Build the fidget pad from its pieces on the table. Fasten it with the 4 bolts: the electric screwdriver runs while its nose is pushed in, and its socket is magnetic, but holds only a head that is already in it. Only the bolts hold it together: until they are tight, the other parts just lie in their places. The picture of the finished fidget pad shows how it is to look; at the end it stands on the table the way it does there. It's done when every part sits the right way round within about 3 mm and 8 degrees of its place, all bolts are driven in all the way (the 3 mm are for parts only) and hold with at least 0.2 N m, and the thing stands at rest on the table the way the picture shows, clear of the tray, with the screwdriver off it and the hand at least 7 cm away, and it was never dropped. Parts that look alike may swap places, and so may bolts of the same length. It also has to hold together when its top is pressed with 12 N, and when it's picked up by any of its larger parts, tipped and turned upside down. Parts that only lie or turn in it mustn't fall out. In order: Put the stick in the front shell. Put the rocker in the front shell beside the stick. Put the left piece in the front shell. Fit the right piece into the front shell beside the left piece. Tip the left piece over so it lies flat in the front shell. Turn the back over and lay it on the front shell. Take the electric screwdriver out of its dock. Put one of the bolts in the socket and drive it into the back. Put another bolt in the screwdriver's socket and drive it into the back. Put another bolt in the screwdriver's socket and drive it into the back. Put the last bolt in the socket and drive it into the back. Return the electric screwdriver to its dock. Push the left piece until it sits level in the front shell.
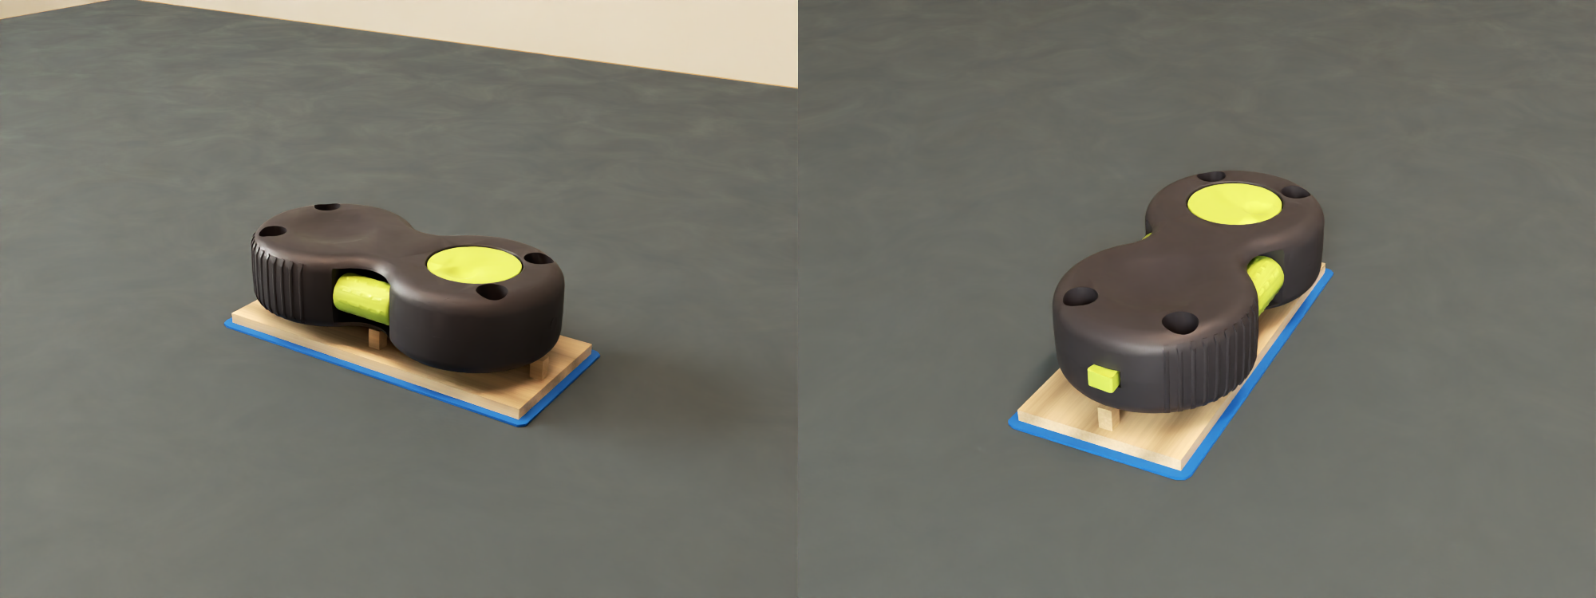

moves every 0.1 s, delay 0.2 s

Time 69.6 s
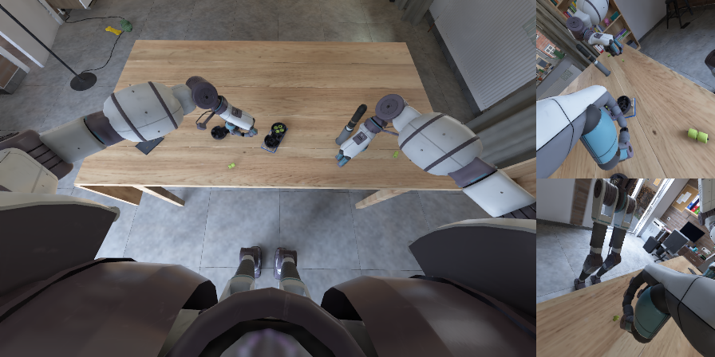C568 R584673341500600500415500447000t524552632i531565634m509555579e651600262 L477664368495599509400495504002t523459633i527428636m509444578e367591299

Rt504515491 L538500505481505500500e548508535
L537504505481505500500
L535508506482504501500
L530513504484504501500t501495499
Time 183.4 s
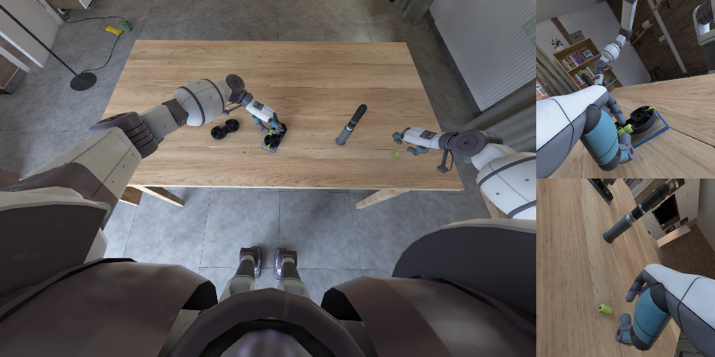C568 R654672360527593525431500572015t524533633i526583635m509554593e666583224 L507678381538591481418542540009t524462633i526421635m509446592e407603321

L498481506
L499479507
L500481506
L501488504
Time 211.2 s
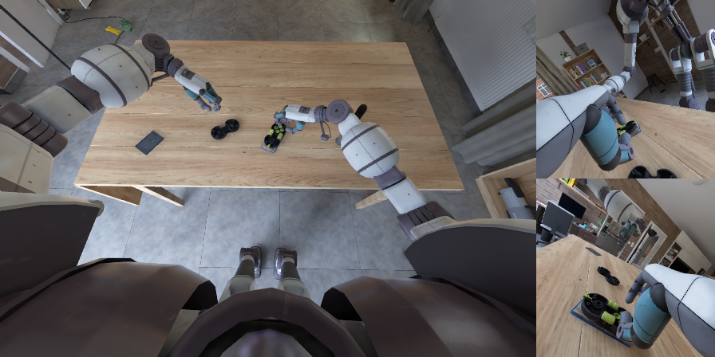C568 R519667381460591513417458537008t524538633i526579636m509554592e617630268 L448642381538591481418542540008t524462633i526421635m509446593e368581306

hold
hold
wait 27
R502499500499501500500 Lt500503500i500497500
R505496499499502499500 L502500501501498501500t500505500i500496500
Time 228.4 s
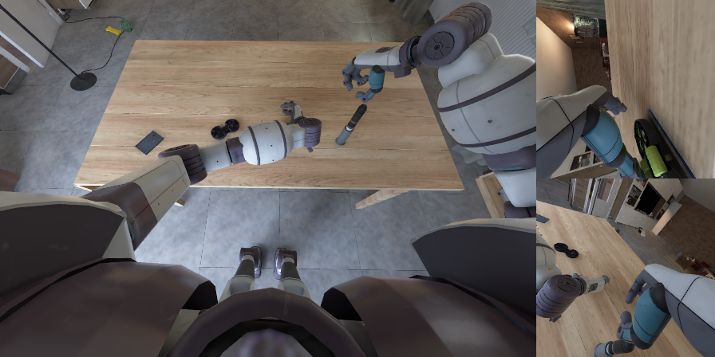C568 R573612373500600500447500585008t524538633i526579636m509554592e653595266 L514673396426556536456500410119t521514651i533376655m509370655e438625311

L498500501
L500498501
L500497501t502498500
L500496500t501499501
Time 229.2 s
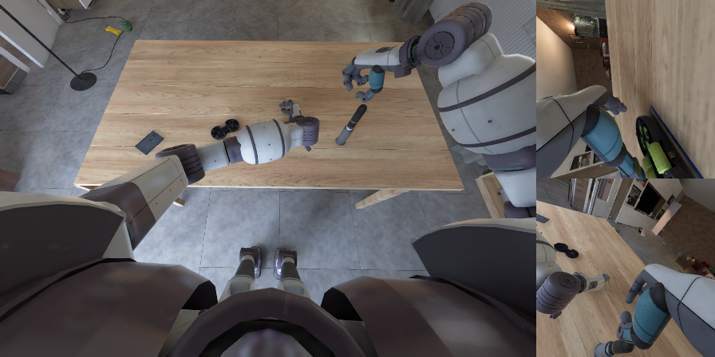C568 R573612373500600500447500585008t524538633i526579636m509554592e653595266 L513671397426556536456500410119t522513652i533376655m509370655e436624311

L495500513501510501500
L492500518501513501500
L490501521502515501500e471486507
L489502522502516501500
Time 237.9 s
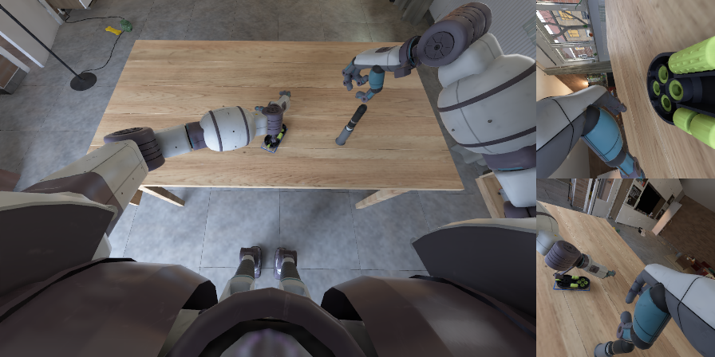C568 R573612373500600500447500585008t524538633i526579636m509554592e653595266 L504668418451550572417500444119t521514652i533376655m509370655e409610316

L487485476
L491491483
L495496491
L498499497
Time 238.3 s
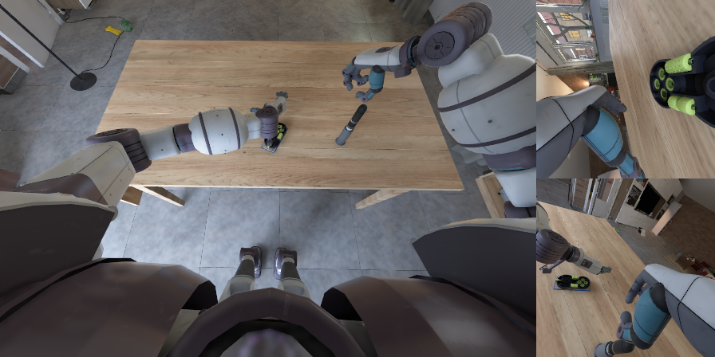C568 R573612373500600500447500585008t524538633i526579636m509554592e653595266 L499661408452550572417500444119t521514652i533376655m509370655e399609312

hold
hold
hold
hold
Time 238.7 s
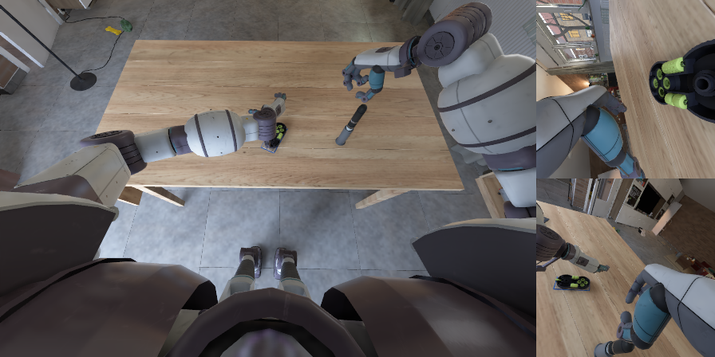C568 R573612373500600500447500585008t524538633i526579636m509554592e653595266 L498661406452550572417500444119t521514652i533376655m509370655e398609312

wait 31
Ri500501501m500500501
Rt501495506i499509510m499501510
Rt500481517i500527518m498513536
Rt500462519i505541516m499546556
Rt500457511i505537506m501571547
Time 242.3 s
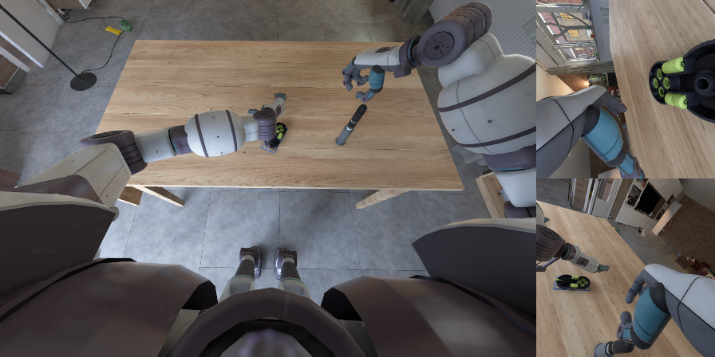C568 R573612373500600500447500585011t524537635i526582639m509554595e653595266 L498661406451550572417500444119t521514652i533376655m509370655e398609312

Rt498472503i507521500m502552524
Rt497487499i505508499m502529503
Rt498495499m501513500
Rt499497499
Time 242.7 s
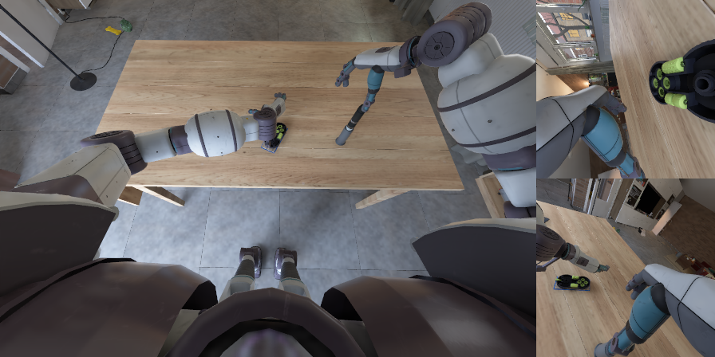C568 R573612373500600500447500585110t524492653i531627654m508617655e653595266 L498661406451550572417500444119t521514652i533376655m509370655e398609312

Rm500505500
Ri500502499
L500497499
L500493499t500498501i501497499m500502500
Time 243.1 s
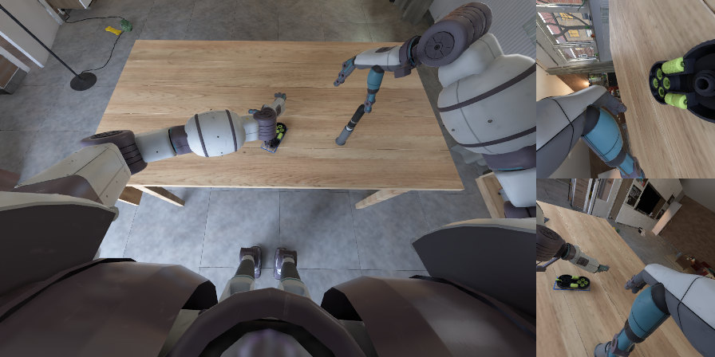C568 R573612373500600500447500585119t522487652i534627655m509630655e653595266 L498661406451550572417500444119t521514652i533376655m509370655e398609312

L498487498499498499500e496494503
L495483497499496497500t500495501m500500499
L491482495498494494500t500494501i500500499m500503500
L487486493497491492500t500494501i500501499m500506500
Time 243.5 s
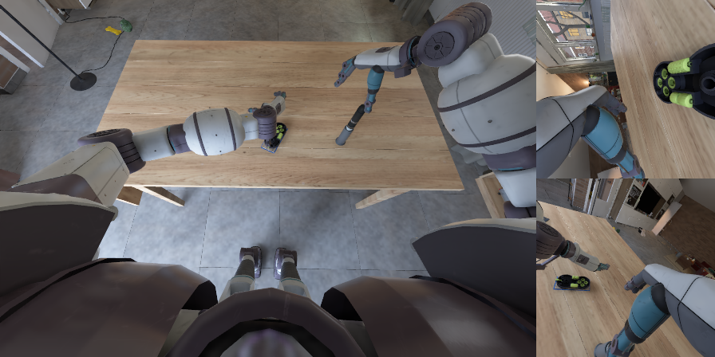C568 R573612373500600500447500585119t522486652i533625655m509630655e653595266 L498657405451551571418500443118t521513652i533376656m509372655e398608312

L482490494497488490500t500495501i500504499
L479495495496486489500i501503498m500505500
L478498494496486488500t500494500i501503498m500505500e491504490
L479498494496486488500t500494499i500499499m500505500
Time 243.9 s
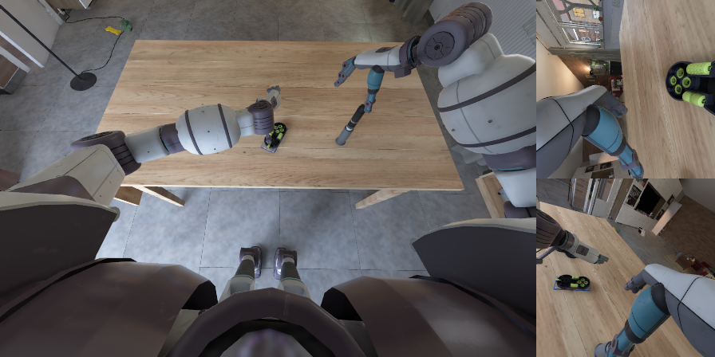C568 R573612373500600500447500585119t522486652i533625655m509630655e653595266 L491652402449560562427508432106t521506653i533382657m509377654e394608310

L478499493497486488500t500500499i500501500m500505500
L477500493496486488500t500499499
L476502492496486488500t500498500m500501500
L477502492496486488500t500493501i500502500m500502500
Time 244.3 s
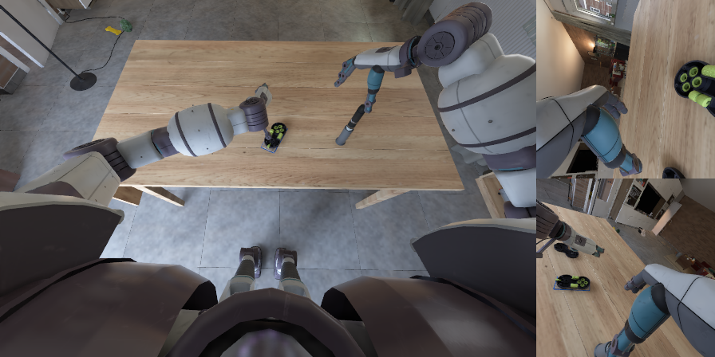C568 R573612373500600500447500585119t522486652i533625655m509630655e653595266 L482652399450572548444515418097t522501653i534383655m509383654e390609305

L476503492496486489500t499500500i500500499m500501500e489503487
L475504493496486489500
L475506493496486488500t500503499i500499500
L476507493496486488500
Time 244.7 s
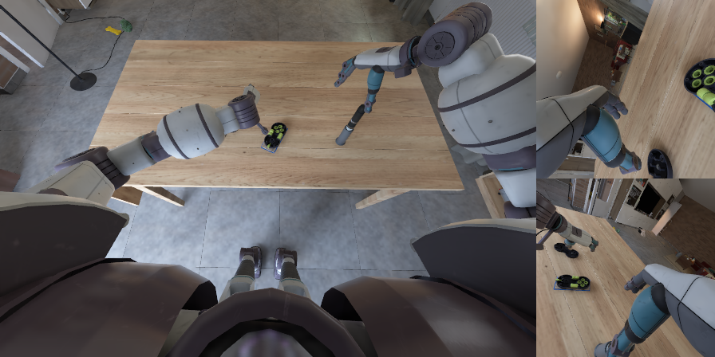C568 R573612373500600500447500585119t522486652i533625655m509630655e653595266 L473654395455583534464518408092t521497654i534385654m509385654e386611299

L475507494496486489500
L476508494496486488500e489501486
L476509493496486488500
L477509492496486488500
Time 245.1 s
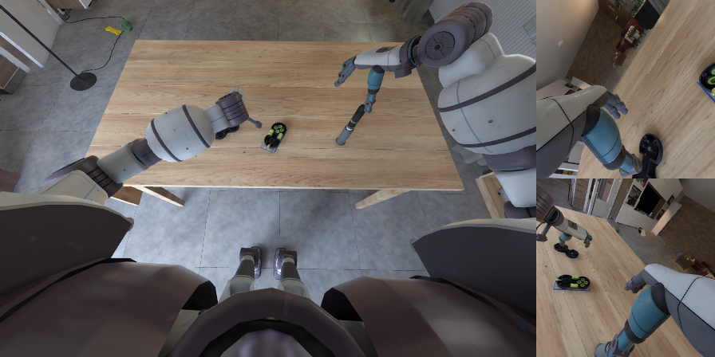C568 R573612373500600500447500585119t522486652i533625655m509630655e653595266 L463657392465591521486517402094t521499653i534384655m509385654e381613292

L478510492496486488500
L477511493496486489500
L476512493496486489500
L475514493496486488500e488499482
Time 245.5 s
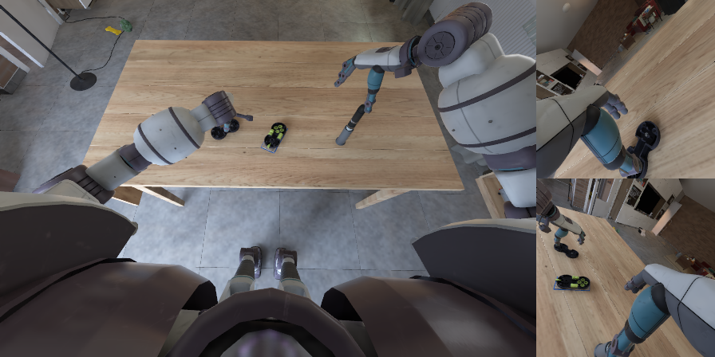C568 R573612373500600500447500585119t522486652i533625655m509630655e653595266 L454661388479597510509512401095t521499653i534384655m509385654e377614286

L477514493497487489500
L479512494497488490500
L485510494498491493500
L490507496498494495500
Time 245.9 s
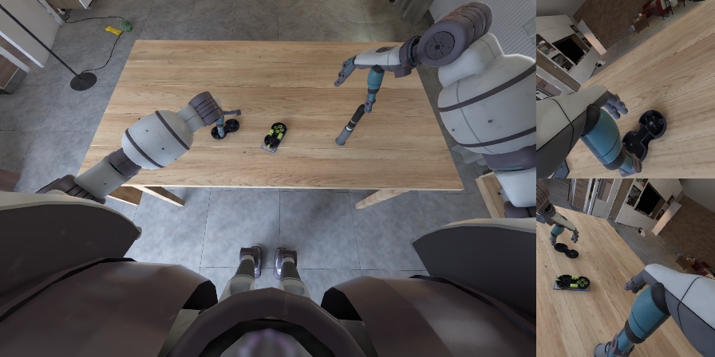C568 R573612373500600500447500585119t522486652i533625655m509630655e653595266 L445667385494600502529504404095t521499653i534384655m509385654e372614278

L495503498
hold
hold
hold
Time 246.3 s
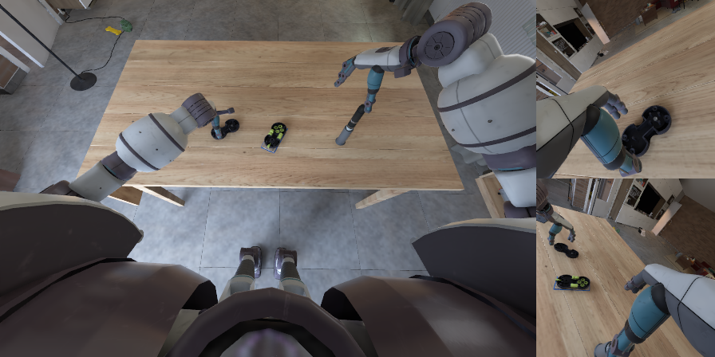C568 R573612373500600500447500585119t522486652i533625655m509630655e653595266 L442669383500600500536500407095t521499653i534384655m509385654e370614274

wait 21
L500502501
L500505501
L500510501
L500515500
L500517499
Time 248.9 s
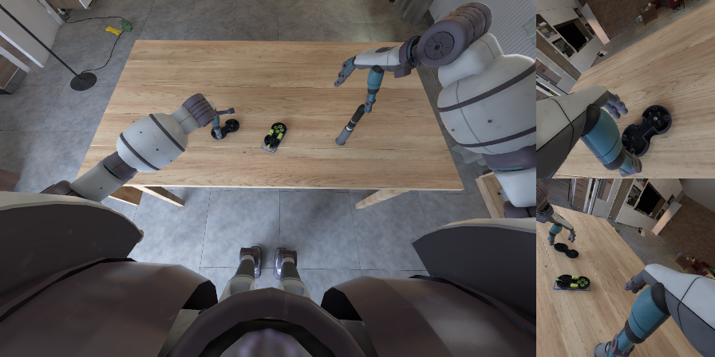C568 R573612373500600500447500585119t522486652i533625655m509630655e653595266 L442670383500600500536500407095t521499653i534384655m509385654e371615274

L499518499e501503497
L499515499
L500511499
L500507499
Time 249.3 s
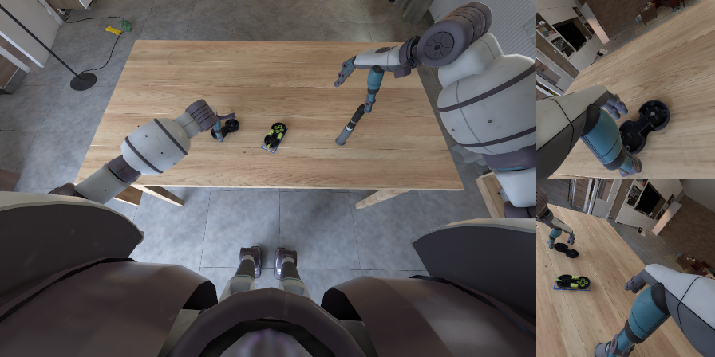C568 R573612373500600500447500585119t522486652i533625655m509630655e653595266 L442677383500600500536500407095t521499653i534384655m509385654e372616273

L500505499
hold
hold
Lt500496500i500502500m500502500
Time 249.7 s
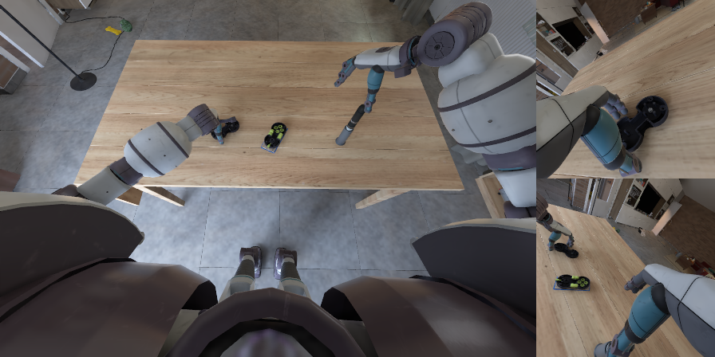C568 R573612373500600500447500585119t522486652i533625655m509630655e653595266 L442680383500600500536500407095t521499653i534384655m509385654e372617272

Lt500493500i500505500m500506500
Lt500490500i500508500m500509500
Lt500489500i500510500m500510500
Lt500489500i500511500m500511500
Lt500489500i500511500m500511500
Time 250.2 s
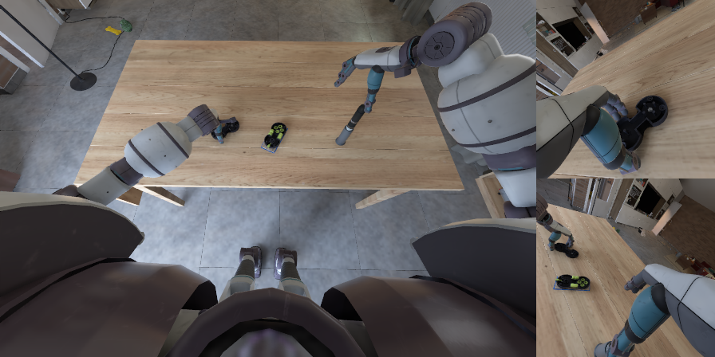C568 R573612373500600500447500585119t522486652i533625655m509630655e653595266 L442680383500600500536500407083t522493653i534389655m509390654e372617272

Lt499500500i500499500m501500500
Lt500490500i499502500m500502499
Lt501480498i499507499m500506498
Lt502475497i499511499m500511498
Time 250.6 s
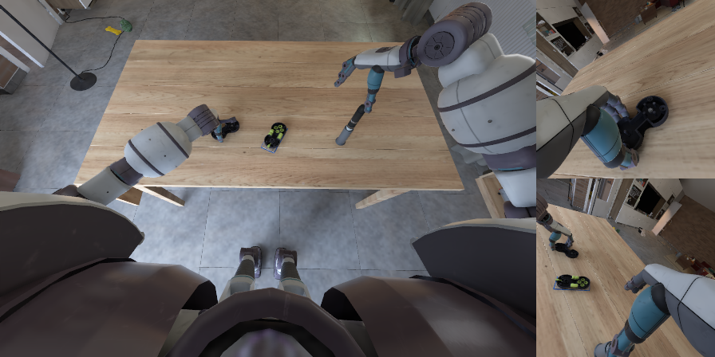C568 R573612373500600500447500585119t522486652i533625655m509630655e653595266 L442680383500600500536500407070t522488653i534397655m509398655e372617272

Lm500511498
Lt502476497i499513499m500513498
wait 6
R499501500500499501500t500501500i500503499 L500499500
R497502500501499503500t500505501i500501500m500498500 L501497500
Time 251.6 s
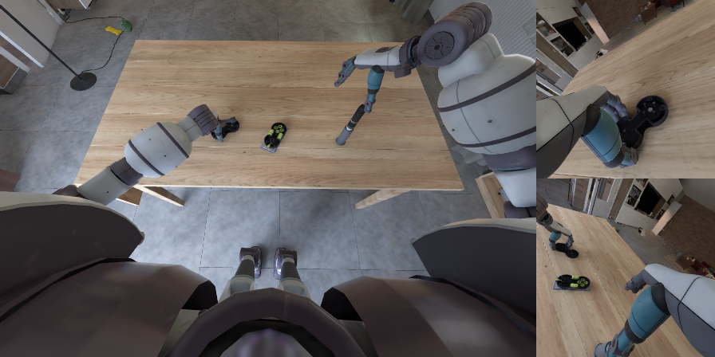C568 R573612373500600500447500585119t522486652i533625655m509630655e653595266 L442680383500600500536500407068t522485653i534397654m509397654e372617272

R493504501503499506500t500509502i500497500m500494500 L501491500
R488505501505499509500t500509502i500496500m500493500 L501483500
R483508501506498512500t500506502 L501475500499500499500
R479510502507497515500t500505501i500497500m500496500 L503471499498499497500
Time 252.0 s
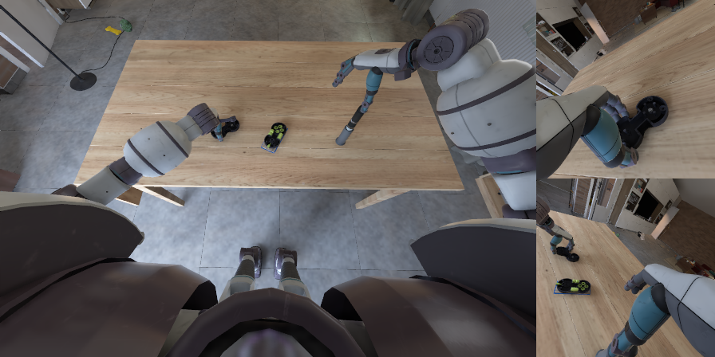C568 R570613373492600504446493584108t522494654i533622656m509625655e652597263 L442677383500600500536500407068t522485653i534397654m509397654e372616273

R477512502508496516500 L506472498496498494500e496492508
R476512503508497517500t500503500i500498500m500498500 L510476497493497491500
R475512503508497517500t500502500i500498500m500498500 L511480497490496489500
R476512503508497517500t500502500m500498500e480529482 L513484497489496487500
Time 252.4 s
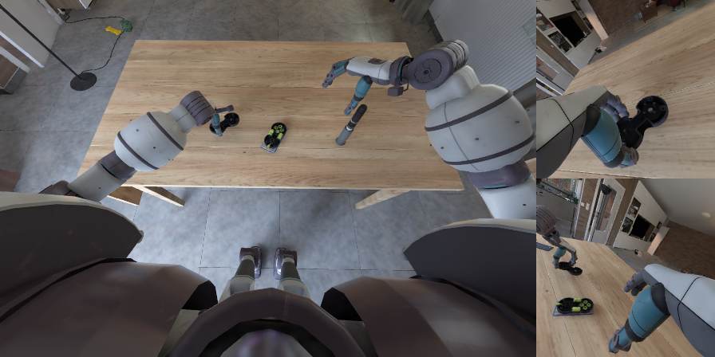C568 R561616374473596511446475580100t522499655i533619656m509621655e650603257 L444667382506600496537495407068t522485653i534397654m509397654e370614274

R475511502509497517500t500502500i500498500m500498500 L513486498488495486500
R475511503509497517500m500498500 L514487498488495485500
R475512502508497517500t500502500m500498500 L515489497488495485500
R475513503508497517500i500499500 L515489497489495485500
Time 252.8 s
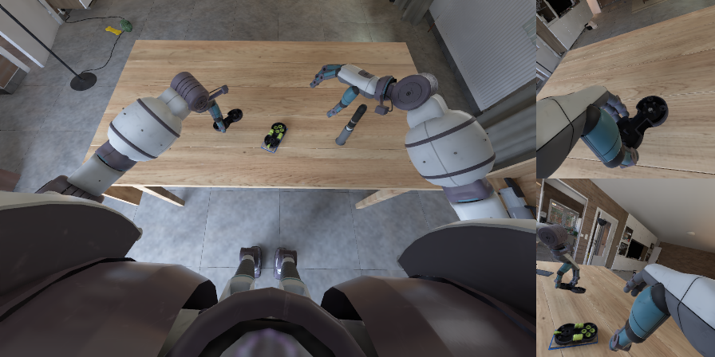C568 R550620376451585520451454574095t522502655i533616656m509619655e643615251 L450660380525595482540473412067t522485653i534397654m509397654e372614278

R474512503508497516500i500499500m500498500 L515490497489495485500t502475497
R474512503508497516500t500501500i500498500 L516491497488496486500
R473511502508497517500 L516490496488496486500
R473513501508497517500t500501500m500499500 L516490496489495486500
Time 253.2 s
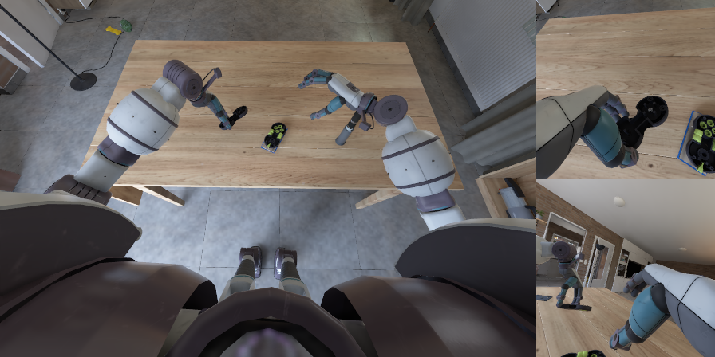C568 R539624377432569526460436566092t522504655i533615656m509617655e631627246 L457656378546584471538452421067t522485653i534397654m509397654e375616280

R473513502508497517500 L515490494489495485500
R473513503508497516500i500499500m500499500 L514490495488495485500
R474512504508497516500t499501500 L514491496488495485500
R477511504507498514500m500499500 L516492496489496486500
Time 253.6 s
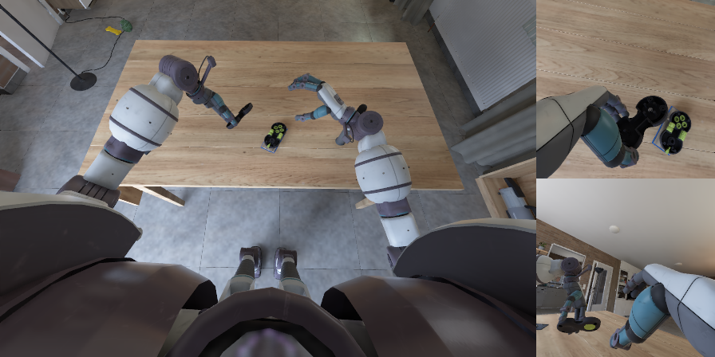C568 R526629378415544529477420555089t522505655i533614655m509616655e601645242 L466650376566564461529430435067t522485653i534397654m509397654e381620281

R481509503505498511500t499494498i501504499m500502500 L517493495489496486500
R488505502503498507500 L517492495489495486500
R493503501502499504500 L516492495488495485500
Ri500501500 L516492495488495485500
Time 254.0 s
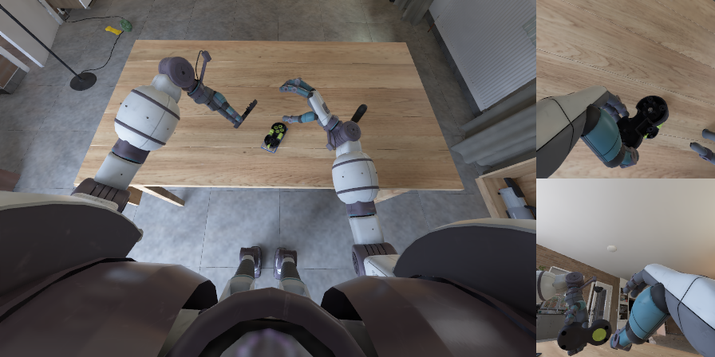C568 R519632379409528530489413548093t521502654i534615655m509616655e585650242 L472647374578546457519418446067t522485653i534397654m509397654e385623280

L516493494489495485500
L517493494489496486500
L517495494489496486500
L516495494488495485500
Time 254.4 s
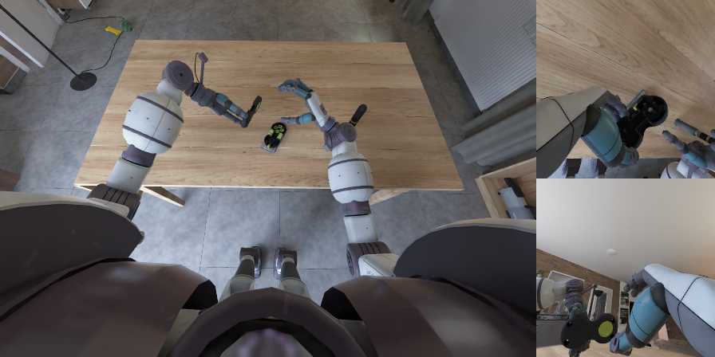C568 R517632379408526530491412547098t521499653i534617655m509617655e581651243 L480642372589518458502407463067t522485653i534397654m509397654e392630278

L516495493488495485500
L517494494489495485500
L518494495490496486500
L516496495490496488500
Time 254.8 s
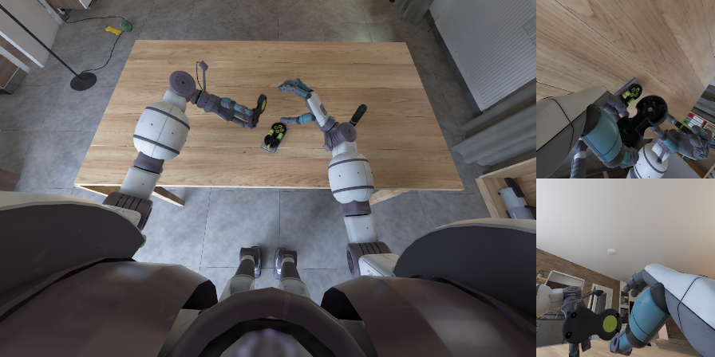C568 R517632379408526530491412547097t521499653i534617655m509617655e581651243 L486639369593496462486404477067t522485653i534397654m509397654e397634275

L512497496492497490500
L508497497495498493500
L504499498497499496500
L502500499
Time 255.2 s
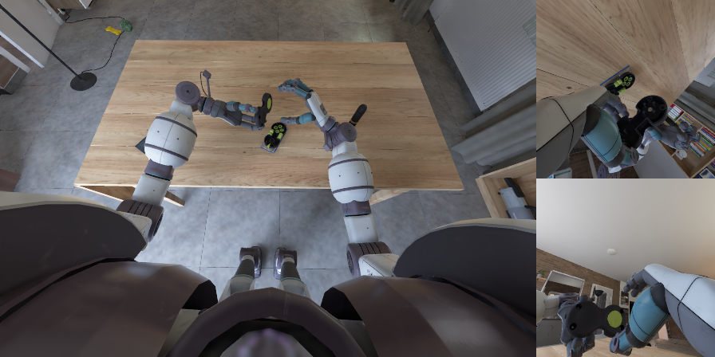C568 R517632379408526530491412547097t521499653i534617655m509617655e581651243 L492636368592477469472405487067t522485653i534397654m509397654e404639271

hold
hold
hold
hold
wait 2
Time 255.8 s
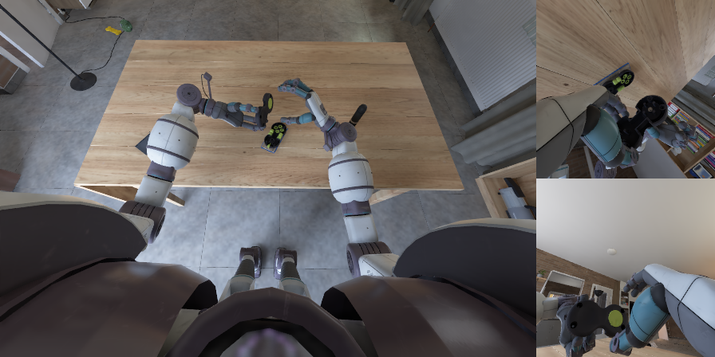C568 R517632379408526530491412547097t521499653i534617655m509617655e581651243 L493636368592474470470405489067t522485653i534397654m509397654e405640270

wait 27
R500500501
R498501502
R496502503500499500500
R491504504500499501500e498500506
R487505506500499501500e503499509
R484506506500499501500e506498511
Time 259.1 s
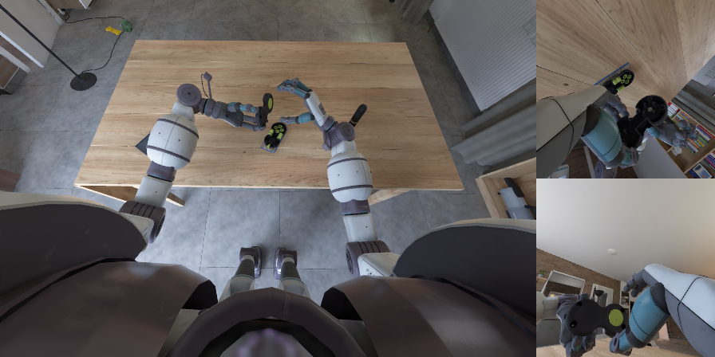C568 R516633380408526529490412547098t521499653i534617655m509617655e581651244 L493636368592474470470405489067t522485653i534397654m509397654e405640270

R484505507500499500500
R483506506500499500500
R483504505e497499508
R485503504e504498507
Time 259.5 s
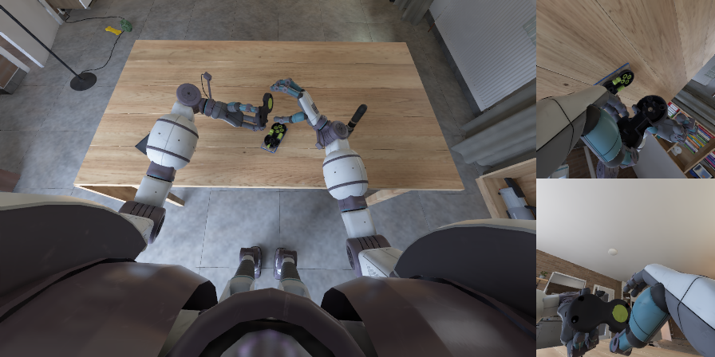C568 R510635382407525528491412547098t521499653i534617655m509617655e581650248 L493636368592474470470405489067t522485653i534397654m509397654e405640270

R489503504e506497506
R493503502
R496500501
hold
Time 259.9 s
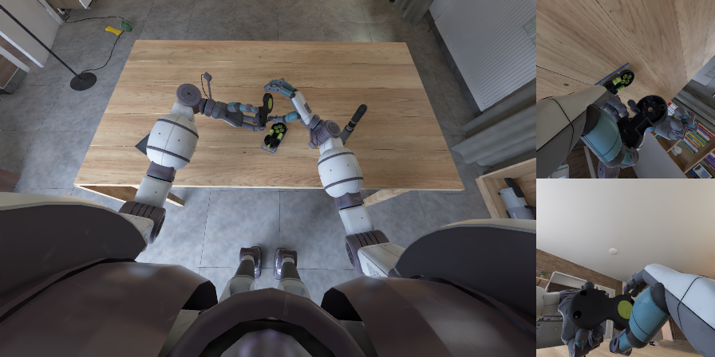C568 R504636384407524527491412547098t521499653i534617655m509617655e581650251 L493636368592474470470405489067t522485653i534397654m509397654e405640270

R499500500
Rt501503500i500499500m500498500
Rt501506500i500495500m500495500
Rt500509500i500492500m500492500
Rt500510500i500490500m500490500
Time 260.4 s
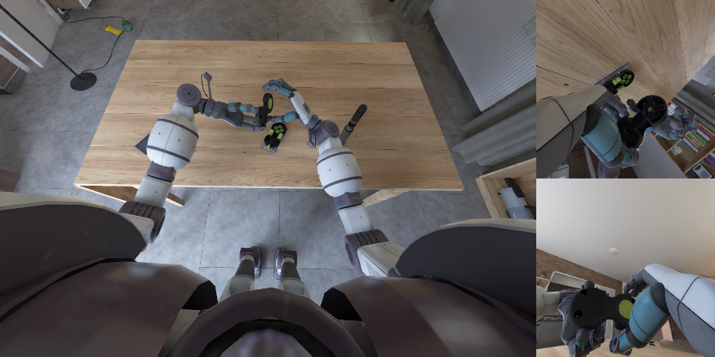C568 R503636384407525527491412547097t521500653i534617655m509617655e581650251 L493636368592474470470405489067t522485653i534397654m509397654e405640270

Rt500511500i500490500m500489500
Rt500512500i500489500m500489500
Rt500510500i500489500m500489500
Rt500503500i500499500m500499499
